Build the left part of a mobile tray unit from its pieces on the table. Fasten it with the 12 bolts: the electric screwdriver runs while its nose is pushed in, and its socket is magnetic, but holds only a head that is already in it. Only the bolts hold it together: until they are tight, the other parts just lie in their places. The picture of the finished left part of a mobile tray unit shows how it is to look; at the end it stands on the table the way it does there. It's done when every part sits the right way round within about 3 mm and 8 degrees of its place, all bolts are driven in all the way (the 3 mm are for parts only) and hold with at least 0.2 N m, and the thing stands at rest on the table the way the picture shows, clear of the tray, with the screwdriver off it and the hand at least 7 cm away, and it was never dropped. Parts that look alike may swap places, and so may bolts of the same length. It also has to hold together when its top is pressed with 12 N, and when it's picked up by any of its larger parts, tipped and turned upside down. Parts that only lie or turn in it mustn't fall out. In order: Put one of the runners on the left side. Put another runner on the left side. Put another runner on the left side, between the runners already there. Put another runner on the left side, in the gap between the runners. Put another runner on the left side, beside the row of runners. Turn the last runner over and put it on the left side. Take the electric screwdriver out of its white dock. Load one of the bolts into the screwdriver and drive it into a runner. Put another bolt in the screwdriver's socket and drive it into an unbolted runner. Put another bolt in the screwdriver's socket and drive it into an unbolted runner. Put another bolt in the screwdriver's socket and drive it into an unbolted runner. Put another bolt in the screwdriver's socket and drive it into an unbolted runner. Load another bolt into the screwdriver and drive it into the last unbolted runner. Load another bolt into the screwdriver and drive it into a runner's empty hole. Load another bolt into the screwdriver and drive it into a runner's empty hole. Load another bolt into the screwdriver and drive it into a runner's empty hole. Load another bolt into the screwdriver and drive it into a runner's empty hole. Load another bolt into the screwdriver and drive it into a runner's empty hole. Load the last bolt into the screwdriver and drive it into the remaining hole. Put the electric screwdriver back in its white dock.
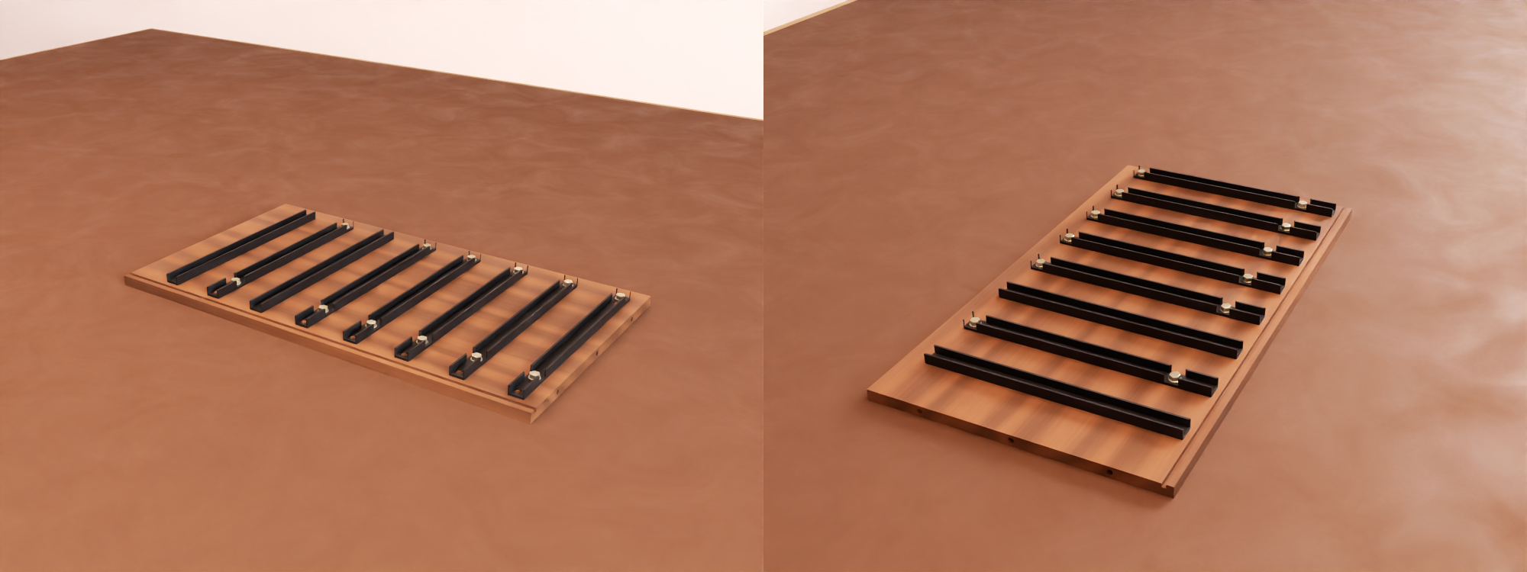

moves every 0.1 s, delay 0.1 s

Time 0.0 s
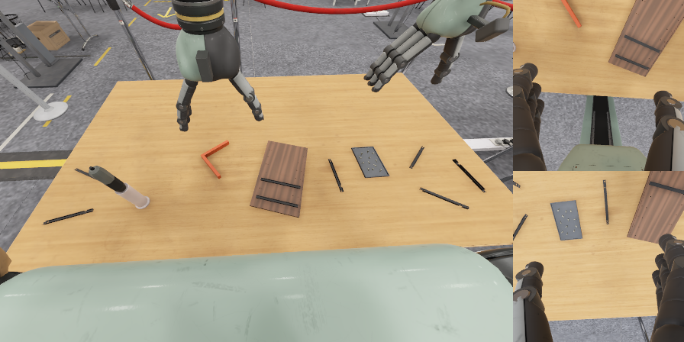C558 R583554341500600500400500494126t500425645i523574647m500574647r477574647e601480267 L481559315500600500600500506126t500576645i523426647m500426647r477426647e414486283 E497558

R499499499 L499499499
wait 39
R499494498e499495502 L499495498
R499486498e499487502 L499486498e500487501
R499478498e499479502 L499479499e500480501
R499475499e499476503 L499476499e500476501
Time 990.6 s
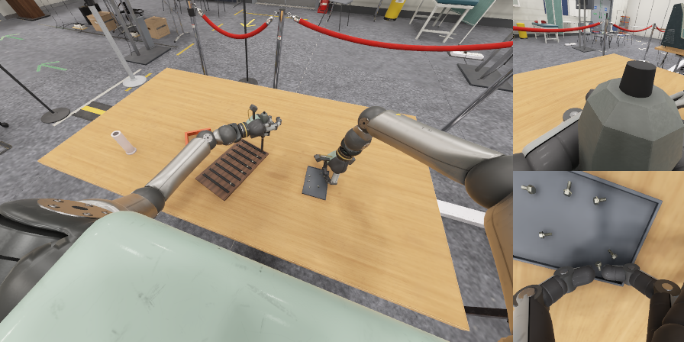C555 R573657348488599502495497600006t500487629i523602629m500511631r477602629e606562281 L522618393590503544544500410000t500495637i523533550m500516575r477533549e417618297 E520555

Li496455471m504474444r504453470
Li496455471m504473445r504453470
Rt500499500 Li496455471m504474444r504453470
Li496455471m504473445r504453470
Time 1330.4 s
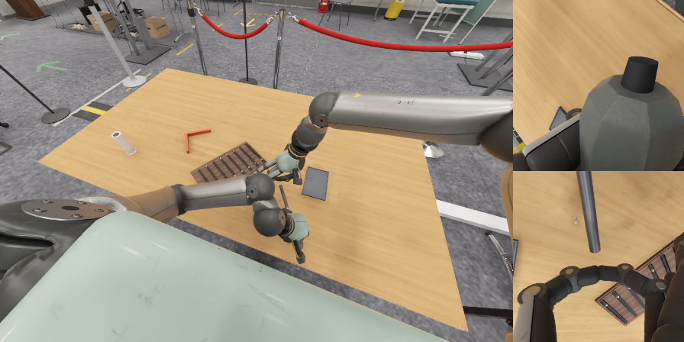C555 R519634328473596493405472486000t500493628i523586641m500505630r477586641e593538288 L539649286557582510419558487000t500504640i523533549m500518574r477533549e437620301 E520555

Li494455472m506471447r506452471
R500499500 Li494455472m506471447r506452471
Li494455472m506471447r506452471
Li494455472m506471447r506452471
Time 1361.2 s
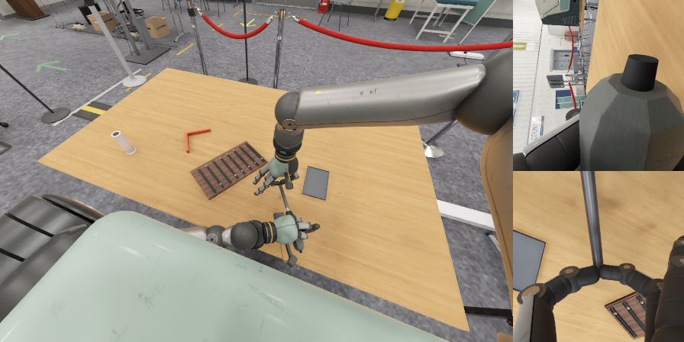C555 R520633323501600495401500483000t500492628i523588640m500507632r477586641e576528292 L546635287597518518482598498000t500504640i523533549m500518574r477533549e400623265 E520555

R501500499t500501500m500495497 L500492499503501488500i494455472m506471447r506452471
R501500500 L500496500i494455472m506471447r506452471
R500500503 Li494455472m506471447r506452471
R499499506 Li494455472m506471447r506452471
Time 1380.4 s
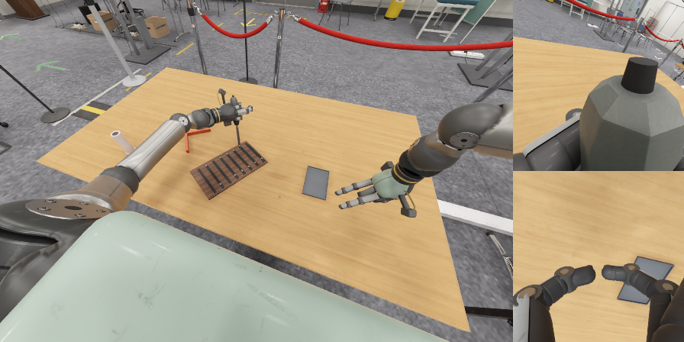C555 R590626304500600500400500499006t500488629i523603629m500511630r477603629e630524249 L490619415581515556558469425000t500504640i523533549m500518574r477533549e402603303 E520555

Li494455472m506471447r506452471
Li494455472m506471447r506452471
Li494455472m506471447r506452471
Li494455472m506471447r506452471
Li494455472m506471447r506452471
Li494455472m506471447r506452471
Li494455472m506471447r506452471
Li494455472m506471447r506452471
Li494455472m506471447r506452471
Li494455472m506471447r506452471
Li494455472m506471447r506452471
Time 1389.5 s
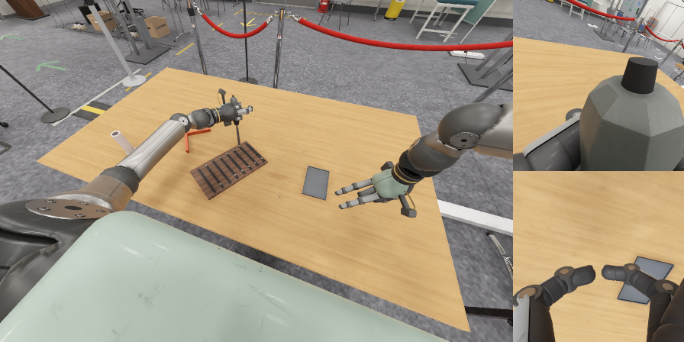C555 R590626304500600500400500499006t500488629i523603629m500511630r477603629e630524249 L490619415581515556558469425000t500504640i523533549m500518574r477533549e402603303 E520555

Li494455472m506471447r506452471
Li494455472m506471447r506452471
Li494455472m506471447r506452471
Li494455472m506471447r506452471
Li494455472m506471447r506452471
Li494455472m506471447r506452471
Li494455472m506471447r506452471
Li494455472m506471447r506452471
Li494455472m506471447r506452471
Li494455472m506471447r506452471
Li494455472m506471447r506452471
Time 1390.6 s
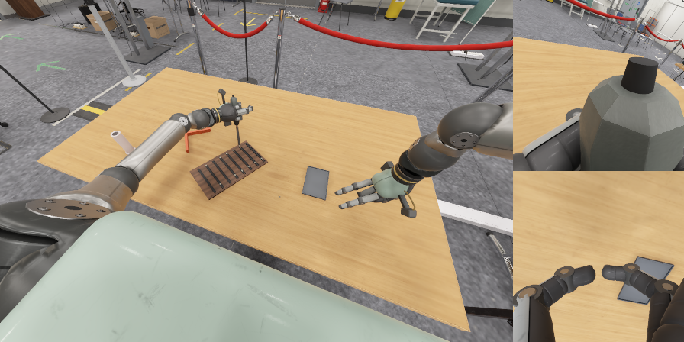C555 R590626304500600500400500499006t500488629i523603629m500511630r477603629e630524249 L490619415581515556558469425000t500504640i523533549m500518574r477533549e402603303 E520555

Li494455472m506471447r506452471
Li494455472m506471447r506452471
Li494455472m506471447r506452471
L500498499i494455472m506471447r506452471
L500499500i494455472m506471447r506452471
L500501500499500500500i494455472m506471447r506452471
L500502499i494455472m506471447r506452471
L499502499i494455472m506471447r506452471
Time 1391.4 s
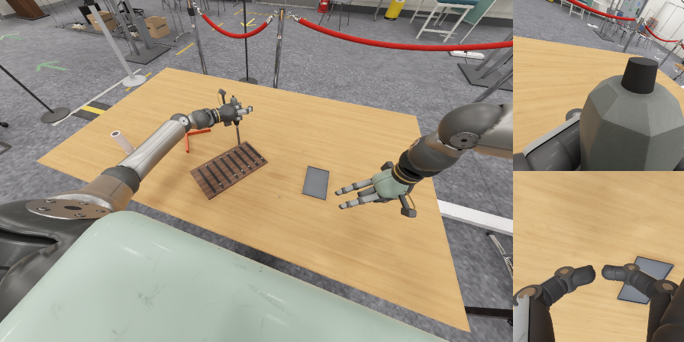C555 R590626304500600500400500499006t500488629i523603629m500511630r477603629e630524249 L490620416581515556558468425000t500504640i523533549m500518574r477533549e402603304 E520555

L499503499i494455472m506471447r506452471
L500504499500500500500i494455472m506471447r506452471
L500504499i494455472m506471447r506452471
L500497499i494455472m506471447r506452471
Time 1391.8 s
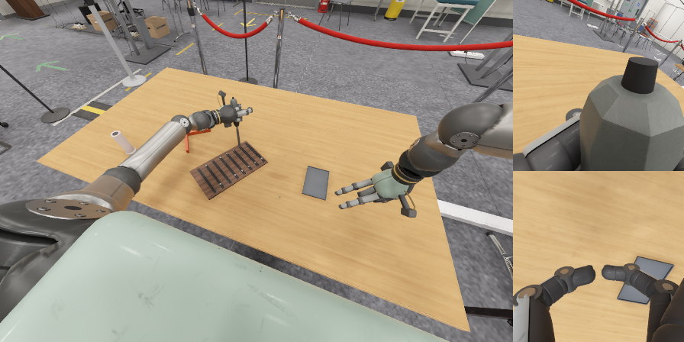C555 R590626304500600500400500499006t500488629i523603629m500511630r477603629e630524249 L489622416581514556558468425000t500504640i523533549m500518574r477533549e403604304 E520555

Li494455472m506471447r506452471
Li494455472m506471447r506452471
Li494455472m506471447r506452471
Li494455472m506471447r506452471
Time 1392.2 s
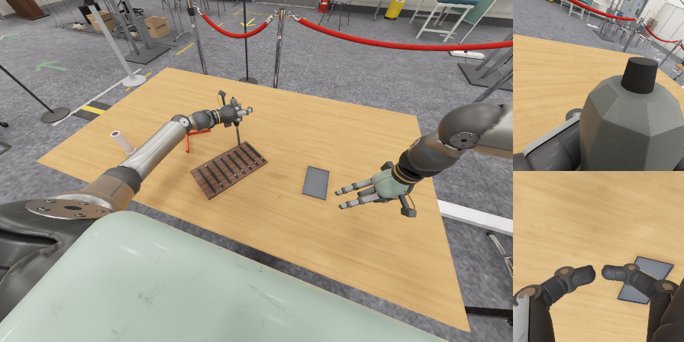C555 R590626304500600500400500499006t500488629i523603629m500511630r477603629e630524249 L489621416581515556558468425000t500504640i523533549m500518574r477533549e403604304 E520555

Li494455472m506471447r506452471
Li494455472m506471447r506452471
Li494455472m506471447r506452471
Li494455472m506471447r506452471
Li494455472m506471447r506452471
Li494455472m506471447r506452471
Li494455472m506471447r506452471
Li494455472m506471447r506452471
Li494455472m506471447r506452471
Li494455472m506471447r506452471
Li494455472m506471447r506452471
Li494455472m506471447r506452471
Li494455472m506471447r506452471
Li494455472m506471447r506452471
Li494455472m506471447r506452471
Li494455472m506471447r506452471
Li494455472m506471447r506452471
Li494455472m506471447r506452471
Li494455472m506471447r506452471
Li494455472m506471447r506452471
Li494455472m506471447r506452471
Li494455472m506471447r506452471
Li494455472m506471447r506452471
Li494455472m506471447r506452471
Li494455472m506471447r506452471
Li494455472m506471447r506452471
Li494455472m506471447r506452471
Li494455472m506471447r506452471
Li494455472m506471447r506452471
Li494455472m506471447r506452471
Li494455472m506471447r506452471
Li494455472m506471447r506452471
Li494455472m506471447r506452471
Li494455472m506471447r506452471
Li494455472m506471447r506452471
Li494455472m506471447r506452471
Li494455472m506471447r506452471
Li494455472m506471447r506452471
Li494455472m506471447r506452471
Li494455472m506471447r506452471
Li494455472m506471447r506452471
Li494455472m506471447r506452471
Li494455472m506471447r506452471
Li494455472m506471447r506452471
Li494455472m506471447r506452471
Li494455472m506471447r506452471
Li494455472m506471447r506452471
Li494455472m506471447r506452471
Li494455472m506471447r506452471
Li494455472m506471447r506452471
Li494455472m506471447r506452471
Li494455472m506471447r506452471
Li494455472m506471447r506452471
Li494455472m506471447r506452471
Li494455472m506471447r506452471
Li494455472m506471447r506452471
Li494455472m506471447r506452471
Li494455472m506471447r506452471
Li494455472m506471447r506452471
Li494455472m506471447r507452471
Li494455472m506471447r507452471
Li494455472m506471447r507452471
Li494455472m506471447r507452471
Li494455472m506471447r507452471
Li494455472m506471447r507452471
Li494455472m506471447r507452471
L500499499i494455472m506471447r507452471
Li494455472m506471447r507452471
L501499500i494455472m506471447r507452471
Li494455472m506471447r507452471
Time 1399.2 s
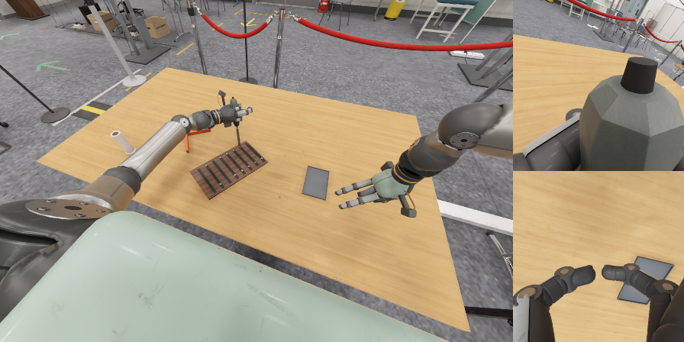C555 R590626304500600500400500499006t500488629i523603629m500511630r477603629e630524249 L489621416581514556558468425000t500504640i523533549m500518574r477533549e403604304 E520555

L500499500i494455472m506471447r507452471
L500499501i494455472m506471447r507452471
L500499501i494455472m506471447r507452471
L500498500502500501500i494455472m506471447r507452471
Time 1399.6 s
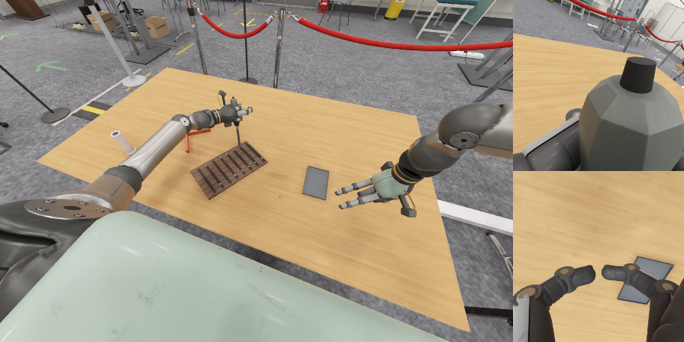C555 R590626304500600500400500499006t500488629i523603629m500511630r477603629e630524249 L489622417581515556558468425000t500504640i523533549m500518574r477533549e404603304 E520555

L502494491508500502500i494455472m506471447r507452471
L503489482514500503500i494455472m506471447r507452471
L504488477517500503500i494455472m506471447r507452471
L504489476517500503500i494455472m506471447r507452471
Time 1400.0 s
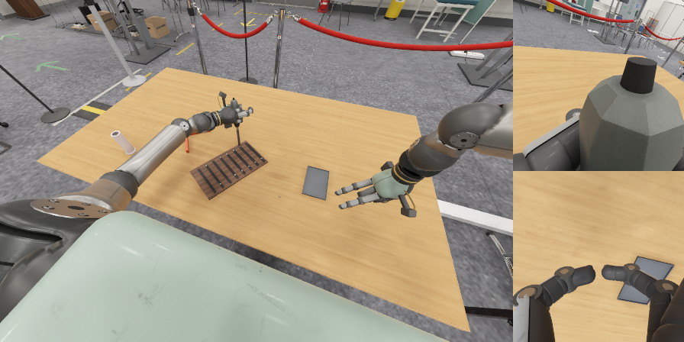C555 R590626304500600500400500499006t500488629i523603629m500511630r477603629e629524249 L490619412581510558559479422000t500504640i523533549m500518574r477533549e401605301 E520555

L505491476517500503500i494455472m506471447r507452471
L505493478515500503500i494455472m506471447r507452471
L503496486509501502500i494455472m506471447r507452471
L501498495i494455472m506471447r507452471
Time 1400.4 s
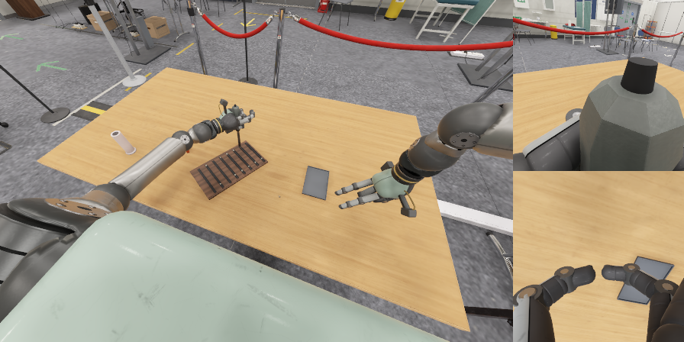C555 R590626304500600500400500499006t500488629i523603629m500511630r477603629e630524249 L492616403580501560560500420000t500504640i523533549m500518574r477533549e397608293 E520555

Li494455472m506471447r507452471
Li494455472m506471447r507452471
Li494455472m506471447r507452471
Li494455472m506471447r507452471
Li494455472m506471447r507452471
Li494455472m506471447r507452471
L501499499i494455472m506471447r507452471
L501501499501500500500i494455472m506471447r507452471
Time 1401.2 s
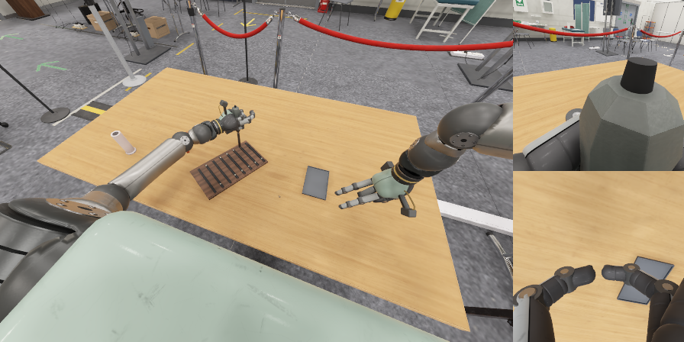C555 R590626304500600500400500499006t500488629i523603629m500511630r477603629e630524249 L492616403581500559559501419000t500504640i523533549m500518574r477533549e397608293 E520555

L500503498i494455472m506471447r507452471
L500507498i494455472m506471447r507452471
L500510499i494455472m506471447r507452471
L500511500i494455472m506471447r507452471
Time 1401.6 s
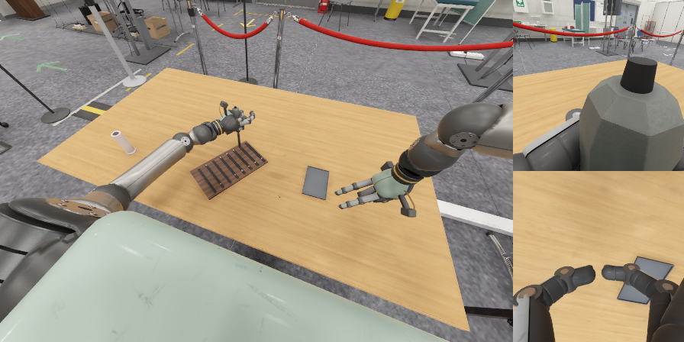C555 R590626304500600500400500499006t500488629i523603629m500511630r477603629e629524249 L492617403581500559559501419000t500504640i523533549m500518574r477533549e397609293 E520555

L500513500i494455472m506471447r507452471
L500514499i494455472m506471447r507452471
L500515499i494455472m506471447r507452471
Li494455472m506471447r507452471
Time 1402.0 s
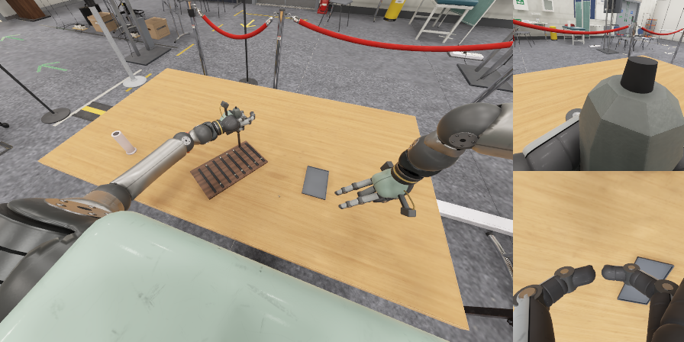C555 R590626304500600500400500499006t500488629i523603629m500511630r477603629e629524250 L492618404580502559559501420000t500504640i523533549m500518574r477533549e397609294 E520555

Li494455472m506471447r507452471
Li494455472m506471447r507452471
Li494455472m506471447r507452471
Li494455472m506471447r507452471
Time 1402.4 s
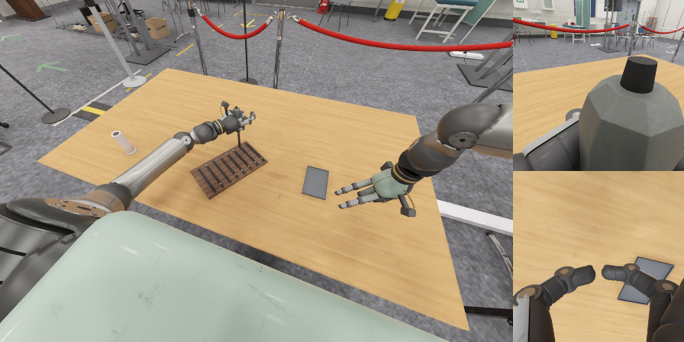C555 R590626304500600500400500499006t500488629i523603629m500511630r477603629e629524250 L492618404580503560560501420000t500504640i523533549m500518574r477533549e397608294 E520555

Li494455472m506471447r507452471
Li494455472m506471447r507452471
Li494455472m506471447r507452471
Li494455472m506471447r507452471
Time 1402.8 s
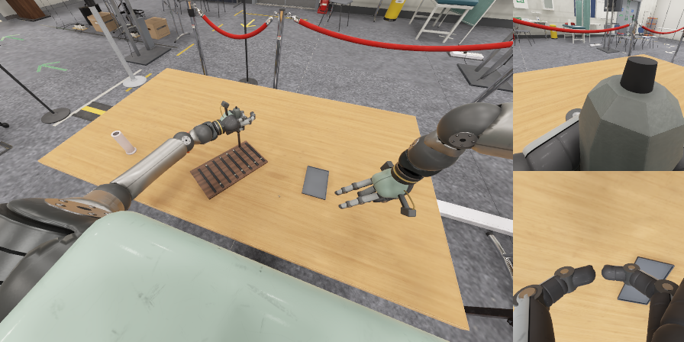C555 R590626304500600500400500499006t500488629i523603629m500511630r477603629e629524250 L492618404580502560560501420000t500504640i523533549m500518574r477533549e397608294 E520555

Li494455472m506471447r507452471
Li494455472m506471447r507452471
Li494455472m506471447r507452471
Li494455472m506471447r507452471
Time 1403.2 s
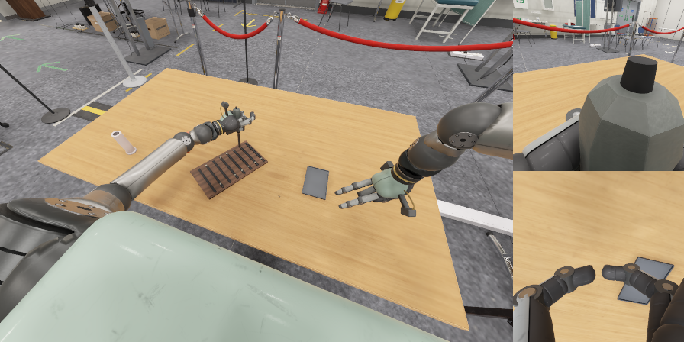C555 R590626304500600500400500499006t500488629i523603629m500511630r477603629e629524250 L492618404580502559559501420000t500504640i523533549m500518574r477533549e397609294 E520555

Li494455472m506471447r507452471
Li494455472m506471447r507452471
Li494455472m506471447r507452471
Li494455472m506471447r507452471
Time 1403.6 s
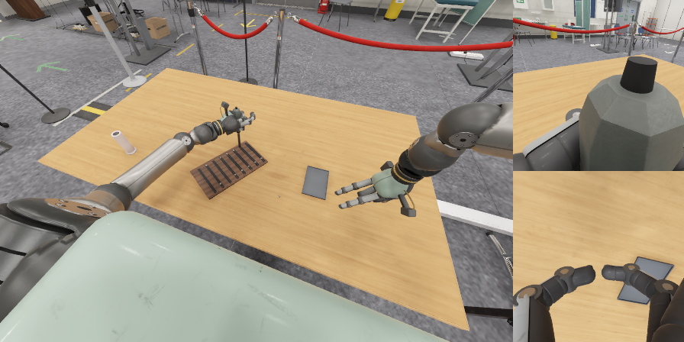C555 R590626304500600500400500499006t500488629i523603629m500511630r477603629e629524250 L492618404580502559559501420000t500504640i523533549m500518574r477533549e398609294 E520555

Li494455472m506471447r507452471
Li494455472m506471447r507452471
Li494455472m506471447r507452471
Li494455472m506471447r507452471
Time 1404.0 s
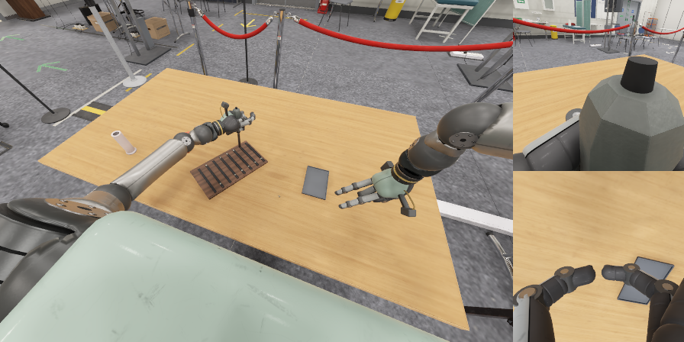C555 R590626304500600500400500499006t500488629i523603629m500511630r477603629e629524250 L492618404580502560560501420000t500504640i523533549m500518574r477533549e398609294 E520555

Li494455472m506471447r507452471
Li494455472m506471447r507452471
Li494455472m506471447r507452471
Li494455472m506471447r507452471
Li494455472m506471447r507452471
Li494455472m506471447r507452471
Li494455472m506471447r507452471
Li494455472m506471447r507452471
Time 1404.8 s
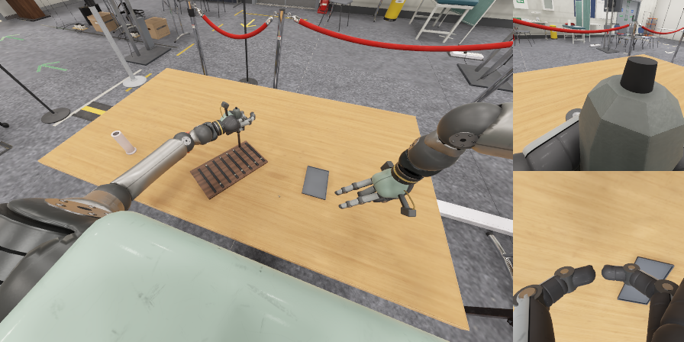C555 R590626304500600500400500499006t500488629i523603629m500511630r477603629e629524250 L492619404580502559559501420000t500504640i523533549m500518574r477533549e398609294 E520555

Li494455472m506471447r507452471
Li494455472m506471447r507452471
Li494455472m506471447r507452471
Li494455472m506471447r507452471
Li494455472m506471447r507452471
L499510498i494455472m506471447r507452471
L499504496503501499500i494455472m506471447r507452471
L500499494504501500500i494455472m506471447r507452471
L504498489508500502500i494455472m506471447r507452471
L508499484512500505500i494455472m506471447r507452471e497501494
L511502480515501508500i494455472m506471447r507452471
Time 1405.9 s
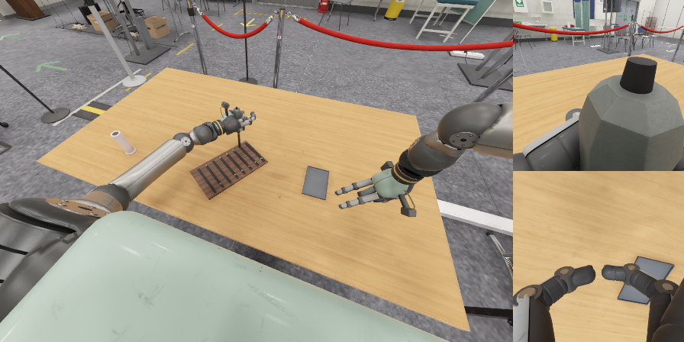C555 R590626304500600500400500499006t500488629i523603629m500511630r477603629e629524249 L493617401580501559559506420000t500504640i523533549m500518574r477533549e396609292 E520555

L512505478516501509500i494455472m506471447r507452471
L513507478517500510500i494455472m506471447r507452471
L514508478517500510500i494455472m506471447r507452471
L513509480516501509500i494455472m506471447r507452471
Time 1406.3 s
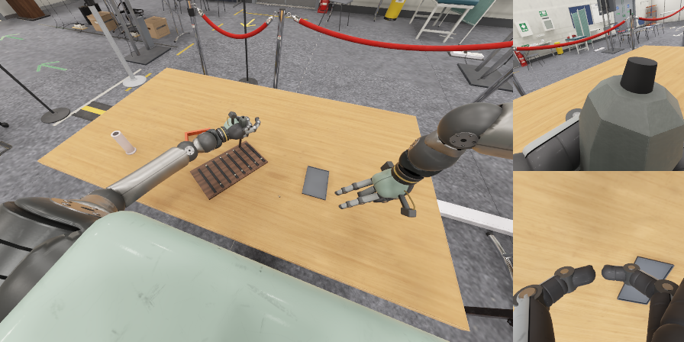C555 R590626304500600500400500499006t500488629i523603629m500511630r477603629e629524249 L499618393581499559556531424000t500504640i523533549m500518574r477533549e395609289 E520555

L511509483514501508500i494455472m506471447r507452471
L509508486512501507500i494455472m506471447r507452471
L506506489510501505500i494455472m506471447r507452471
L503503493507500503500i494455472m506471447r507452471
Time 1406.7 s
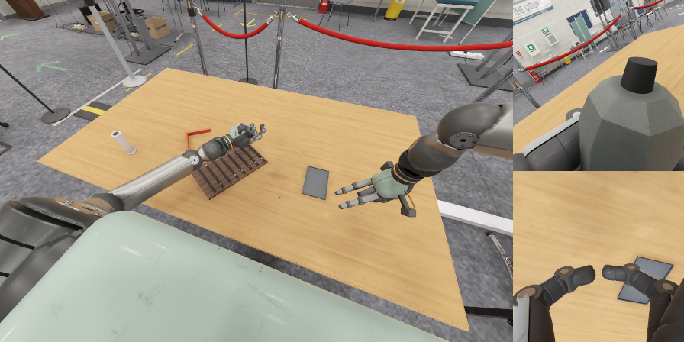C555 R590626304500600500400500499006t500488629i523603629m500511630r477603629e629524250 L504621386581498559550553432000t500504640i523533549m500518574r477533549e394610287 E520555

L502500496505500502500i494455472m506471447r507452471
L501497497503501501500i494455472m506471447r507452471
L500494498i494455472m506471447r507452471
Li494455472m506471447r507452471
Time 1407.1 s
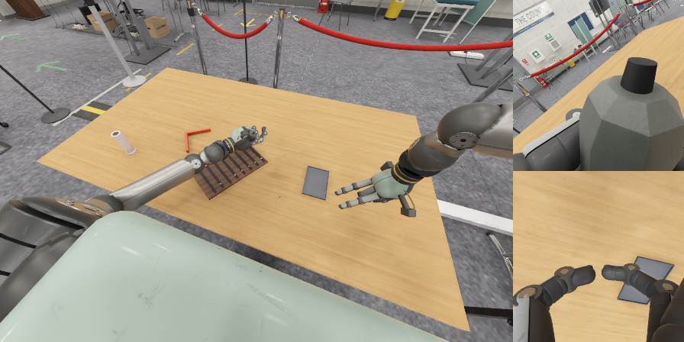C555 R590626304500600500400500499006t500488629i523603629m500511630r477603629e629524249 L505621384581497559549559435000t500504640i523533549m500518574r477533549e394611286 E520555

L500497498501501501500i494455472m506471447r507452471
Li494455472m506471447r507452471
L500499499i494455472m506471447r507452471
Li494455472m506471447r507452471
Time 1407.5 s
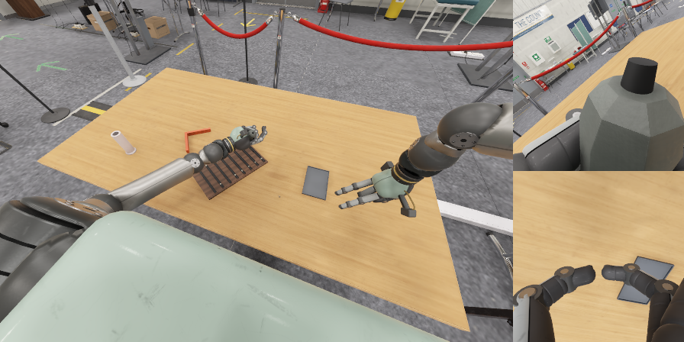C555 R590626304500600500400500499006t500488629i523603629m500511630r477603629e629524249 L505621383582497558548560436000t500504640i523533549m500518574r477533549e394610286 E520555

Li494455472m506471447r507452471
Li494455472m506471447r507452471
Li494455472m506471447r507452471
Li494455472m506471447r507452471
Li494455472m506471447r507452471
Li494455472m506471447r507452471
Li494455472m506471447r507452471
Li494455472m506471447r507452471
Li494455472m506471447r507452471
Li494455472m506471447r507452471
Li494455472m506471447r507452471
Li494455472m506471447r507452471
Li494455472m506471447r507452471
Li494455472m506471447r507452471
Li494455472m506471447r507452471
Li494455472m506471447r507452471
Li494455472m506471447r507452471
Li494455472m506471447r507452471
Li494455472m506471447r507452471
Li494455472m506471447r507452471
Li494455472m506471447r507452471
Li494455472m506471447r507452471
Li494455472m506471447r507452471
Li494455472m506471447r507452471
Li494455472m506471447r507452471
Li494455472m506471447r507452471
Li494455472m506471447r507452471
Li494455472m506471447r507452471
Li494455472m506471447r507452471
Li494455472m506471447r507452471
Li494455472m506471447r507452471
Li494455472m506471447r507452471
Li494455472m506471447r507452471
Li494455472m506471447r507452471
Li494455472m506471447r507452471
Li494455472m506471447r507452471
Li494455472m506471447r507452471
Li494455472m506471447r507452471
Li494455472m506471447r507452471
Li494455472m506471447r507452471
Li494455472m506471447r507452471
Li494455472m506471447r507452471
Li494455472m506471447r507452471
Li494455472m506471447r507452471
Li494455472m506471447r507452471
Li494455472m506471447r507452471
Li494455472m506471447r507452471
Li494455472m506471447r507452471
Li494455472m506471447r507452471
Li494455472m506471447r507452471
Li494455472m506471447r507452471
Li494455472m506471447r507452471
Li494455472m506471447r507452471
Li494455472m506471447r507452471
Li494455472m506471447r507452471
Li494455472m506471447r507452471
Li494455472m506471447r507452471
Li494455472m506471447r507452471
Li494455472m506471447r507452471
Li494455472m506471447r507452471
Li494455472m506471447r507452471
Li494455472m506471447r507452471
Li494455472m506471447r507452471
Li494455472m506471447r507452471
Li494455472m506471447r507452471
Li494455472m506471447r507452471
Li494455472m506471447r507452471
Li494455472m506471447r507452471
Li494455472m506471447r507452471
Li494455472m506471447r507452471
Li494455472m506471447r507452471
Li494455472m506471447r507452471
R497499500 Li494455472m506471447r507452471
R493498501500499500500 Li494455472m506471447r507452471
R484499503499497500500 L499495502497499500500i494455472m506471447r507452471
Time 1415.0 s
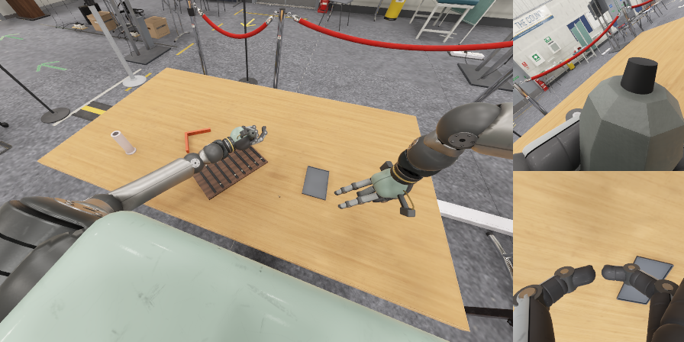C555 R589626304500600500400500499006t500488629i523603629m500511630r477603629e629524249 L505621383582497558548560436000t500504640i523533549m500518574r477533549e394610286 E520555

R475501506498495500500 L498491507494499498500i494455472m506471447r507452471
R465503510498494501500 L497484515489500496500i494455472m506471447r507452471
R457504512498493501500 L496478523483501493500i494455472m506471447r507452471e502490518
R453506513498492500500 L494472533477500491500i494455472m506471447r507452471
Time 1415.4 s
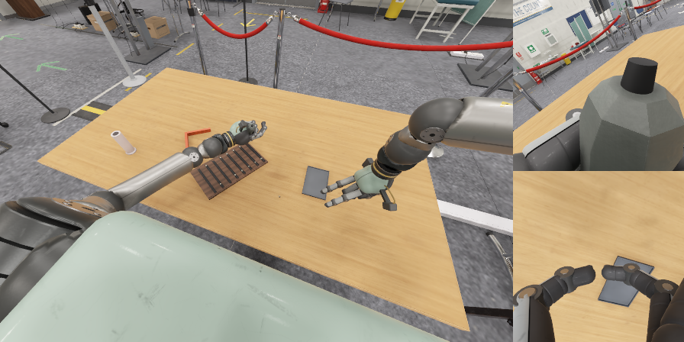C555 R577627308499600497400499492006t500488629i523603629m500511630r477603629e624523258 L504616388581499558551549429000t500504640i523533549m500518574r477533549e394609288 E520555

R451510513498492500500e464503539 L494472541472500489500i494455472m506471447r507452471
R453512512498493501500 L493476544471500488500i494455472m506471447r507452471
R455513511498492501500 L492481543470500488500i494455472m506471447r507452471
R458515511498492501500 L493487538472500490500i494455472m506471447r507452471
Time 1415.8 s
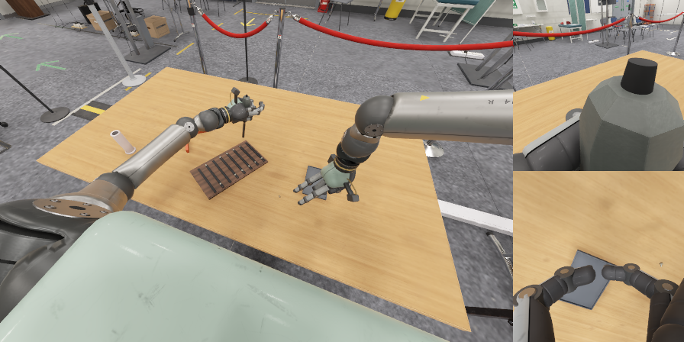C555 R556631313500600493402498480006t500488629i523603629m500511630r477603629e609524274 L502606406582508557556507418000t500504640i523533549m500518574r477533549e400604300 E520555

R458517512498493501500 L495492533476500491500i494455472m506471447r507452471
R457519513498493501500e458515527 L496496525481500493500i494455472m506471447r507452471e519485523
R456520513498493501500 L498498515487500495500i494455472m506471447r507452471
R460521511498493501500 L499499507493500498500i494455472m506471447r507452471
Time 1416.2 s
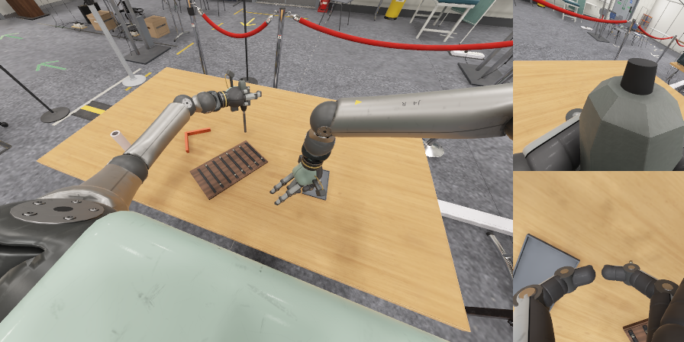C555 R537639319500599489405496469006t500488629i523603629m500511630r477603629e592531286 L499604420584514553554472421000t500504640i523533549m500518574r477533549e408599311 E520555

R465522509499494501500 L500499501i494455472m506471447r507452471
R475521507500496501500 Li494455472m506471447r507452471
R483520504500497501500 Li494455472m506471447r507452471
R491515502500498500500 Li494455472m506471447r507452471
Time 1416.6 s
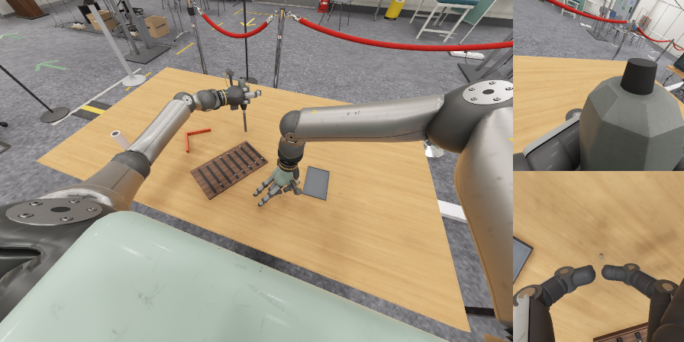C555 R523649323500599487408495462006t500488629i523603629m500511630r477603629e576539294 L499604421584515552554468422000t500504640i523533549m500518574r477533549e410598313 E520555

R497510500 Li494455472m506471447r507452471
R500505499 Li494455472m506471447r507452471
Li494455472m506471447r507452471
Li494455472m506471447r507452471
